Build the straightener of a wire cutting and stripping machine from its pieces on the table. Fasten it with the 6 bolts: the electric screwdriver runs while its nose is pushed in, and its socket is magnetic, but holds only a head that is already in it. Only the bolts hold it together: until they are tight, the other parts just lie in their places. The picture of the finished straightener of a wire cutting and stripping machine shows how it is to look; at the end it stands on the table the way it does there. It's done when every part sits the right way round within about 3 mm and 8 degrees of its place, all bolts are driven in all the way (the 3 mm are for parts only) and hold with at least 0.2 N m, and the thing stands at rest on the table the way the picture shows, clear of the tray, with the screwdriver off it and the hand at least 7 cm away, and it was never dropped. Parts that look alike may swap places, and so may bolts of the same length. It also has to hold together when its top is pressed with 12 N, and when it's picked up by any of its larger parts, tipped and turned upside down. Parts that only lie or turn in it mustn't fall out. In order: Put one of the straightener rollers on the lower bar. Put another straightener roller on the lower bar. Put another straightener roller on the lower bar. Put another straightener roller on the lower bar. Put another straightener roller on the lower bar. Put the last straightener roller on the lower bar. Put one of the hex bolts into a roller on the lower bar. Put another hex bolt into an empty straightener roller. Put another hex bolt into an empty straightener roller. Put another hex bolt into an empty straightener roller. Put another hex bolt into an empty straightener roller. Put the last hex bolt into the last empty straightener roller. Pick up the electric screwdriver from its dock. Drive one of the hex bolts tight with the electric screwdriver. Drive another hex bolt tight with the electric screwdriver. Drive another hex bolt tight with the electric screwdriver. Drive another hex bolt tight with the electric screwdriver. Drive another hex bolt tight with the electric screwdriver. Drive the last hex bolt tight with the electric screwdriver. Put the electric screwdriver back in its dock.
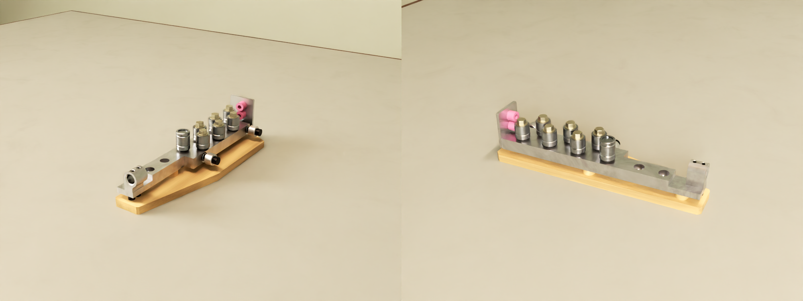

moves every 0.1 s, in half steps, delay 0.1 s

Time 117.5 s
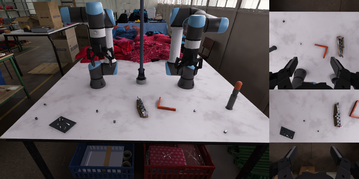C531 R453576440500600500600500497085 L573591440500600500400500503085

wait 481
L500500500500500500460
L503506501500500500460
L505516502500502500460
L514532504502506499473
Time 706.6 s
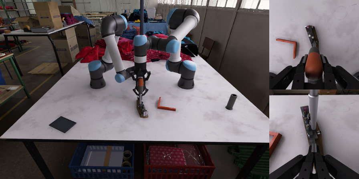C531 R508660478497573431400500504000 L508618463502600498400502507035

R498512501
L500510500
hold
L500510500
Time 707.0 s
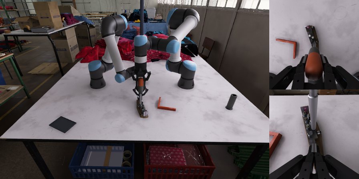C531 R508660478498572431400500504000 L508618463501600498400501507035

L500512500
hold
hold
hold
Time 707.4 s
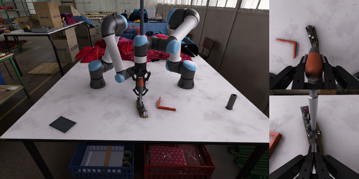C531 R508660478498572431400500504000 L508618463501600498400502507035

hold
hold
hold
hold
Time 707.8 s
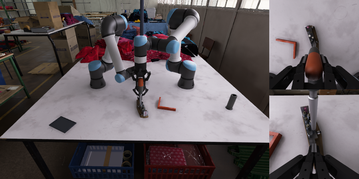C531 R508660478498572431400500504000 L508619463501600498400502507035

L500512500
hold
hold
L501510502
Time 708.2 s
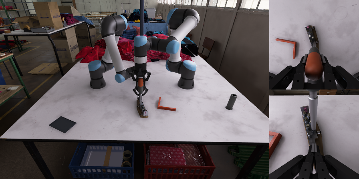C531 R508660478498572431400500504000 L508619463501600498400501506035

hold
hold
hold
hold
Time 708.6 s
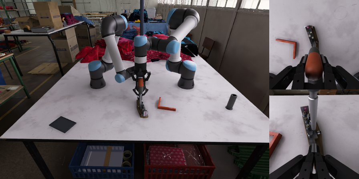C531 R508660478498572431400500504000 L508619463501600497400501507035

hold
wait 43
L500506500
L500494500
L500480500
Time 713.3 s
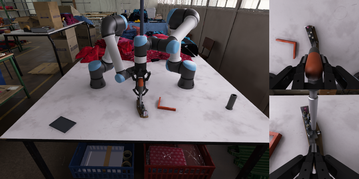C531 R508660478498572431400500504000 L508618463501600498400502507035

L501462502
L504448503
L517448502
L536456499
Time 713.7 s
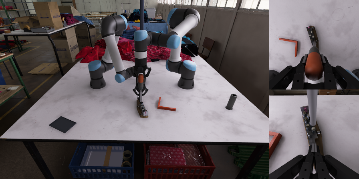C531 R508660478498572431400500504000 L509609463501600497400502507035

L561460499
R500508500 L580464498
R501496502 L588470499
R501478502 L590474499
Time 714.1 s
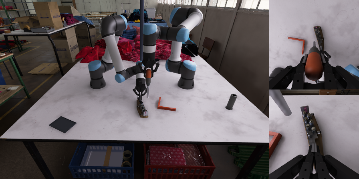C531 R508660478497573432400500504000 L523602463501600497400501507035

R499456498 L596476501
R497438504500500500540 L598478502
R498418522 L598484502
R498410539 L596488501
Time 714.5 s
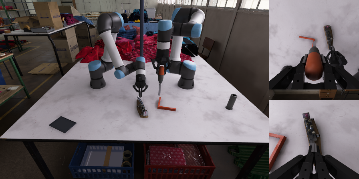C531 R508650479498573432400500504006 L543598463501600497400501507035

R500420550 L596488501
R501434556500502500500 L598484502
R501450552 L599486499
R502464542 L598488497
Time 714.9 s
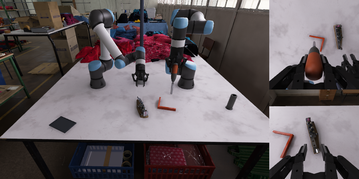C531 R508634490498572431400501504040 L564595463501600497400501507035

R501476527 L597490496
R501484515 L598488497
R501492506 L602488500
R501498502 L600488501
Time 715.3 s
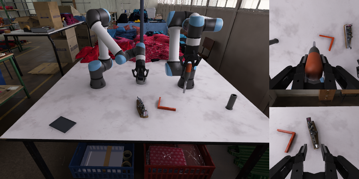C531 R508629495497573431400500504040 L588593463501600497400501507035

L600490501
L597492498
L597492498502500499500
L598490500
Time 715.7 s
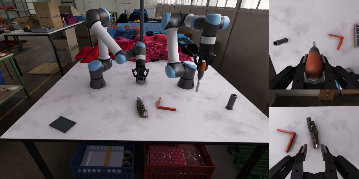C531 R508629495497573431400500504040 L607592463501600497400501507035

L600490501
L603494502
L603498502
L603498502
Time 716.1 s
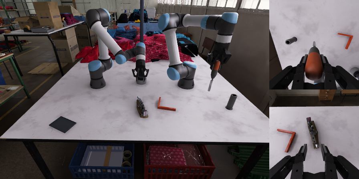C531 R508629495497573431400500504040 L631590463500600498400500507035

L600496501
L598496500
L598498500
L595498499
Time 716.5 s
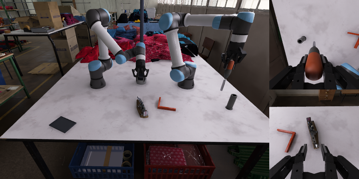C531 R508629495497573431400500504040 L650590463500600498400501507035

L589498498
L578502497
L562510497
L544514497
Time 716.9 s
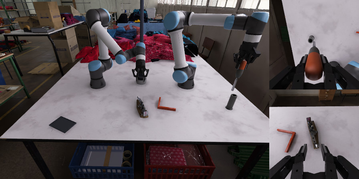C531 R508629495497573431400500504040 L669591463501600498400501507035

L521514498500500500500
L506512499
hold
hold
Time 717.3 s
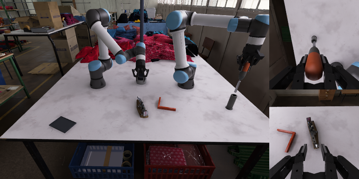C531 R508629495497573431400500504040 L672594463501600498400501507035

hold
L500498500
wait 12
L500502500
L501506497
L501510497
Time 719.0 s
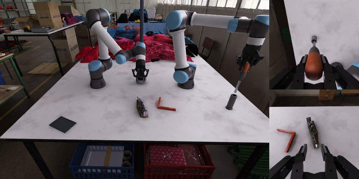C531 R508629495497573431400500504040 L672594463501600498400501507035

L502512499
L502514499
L500520500
L498524501
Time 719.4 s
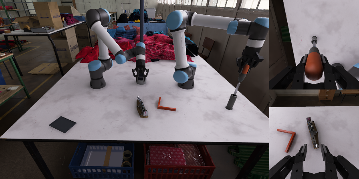C531 R508629495497573431400500504040 L672598462500600498400501507035

L500526500
L500532500
L500538500
L500544500
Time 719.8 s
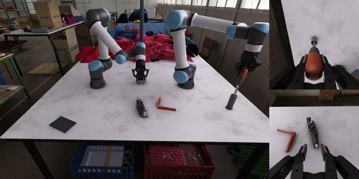C531 R508629495497573431400500504040 L672605462500600498400501507035

L500546500
L500546500
L500544500
L500542500
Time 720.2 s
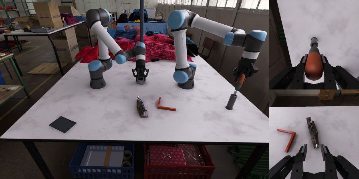C531 R508629495497573431400500504040 L672615462500600498400501507035

L500536500
L498526501
L498520501
L500512500
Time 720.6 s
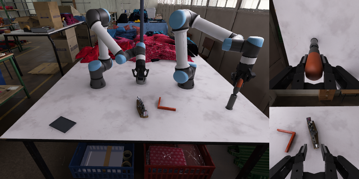C531 R508629495497573431400500504040 L672623462501600498400501507035

hold
hold
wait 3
L500502500
L500506500
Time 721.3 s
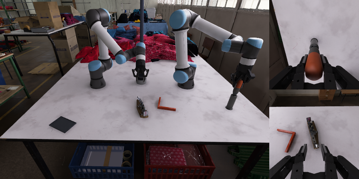C531 R508629495497573431400500504040 L672624462501600498400501507035

L500508500
L500506500
L500508500
L500508500
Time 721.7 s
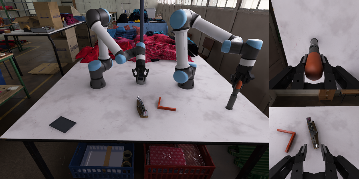C531 R508629495497573431400500504040 L672626462501600498400501507035

L500508500
L500506500
L500498500
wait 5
L500500500500500500525
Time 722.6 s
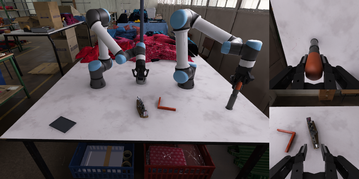C531 R508629495497573431400500504040 L672627462501600498400501507035

hold
hold
hold
L500498500
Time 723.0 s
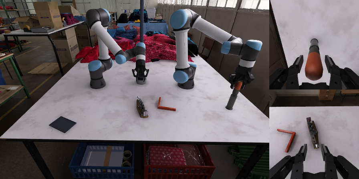C531 R508629495497573431400500504040 L672627462501600498400501507060

L500492500
L500480500
L499470498
L497458499
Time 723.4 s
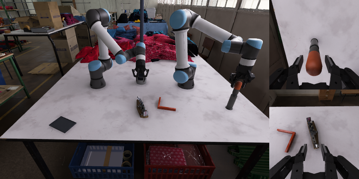C531 R508629495497573431400500504040 L672623462501600498400501507060

L497446499
L498440501
L499444503
L499450503
